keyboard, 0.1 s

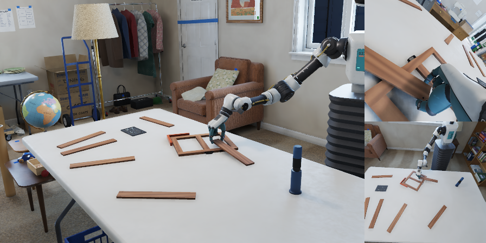R 155 660 1798, -2 100 -1, -89 -3 -45, 25, tips 15 19 124, 16 74 125, 6 45 63, -10 42 56, -22 42 51. Base. Camera 692, -1 29 96, 100 4 0

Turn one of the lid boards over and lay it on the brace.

> d1 r13 s1 x16
